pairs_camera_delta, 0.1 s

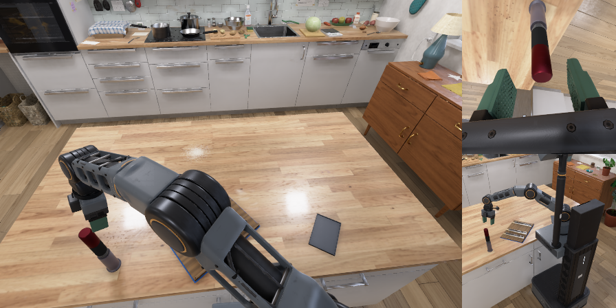R -373 173 625, -17 80 57, 59 55 -59, 62. Base. Camera 829, 0 -73 -68

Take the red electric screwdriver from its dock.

position x=-30 y=+17 z=-11 rotation rx=-1.5 ry=-1.0 rz=+1.8 | base forward=+0 left=+0 turn_left=+0.0
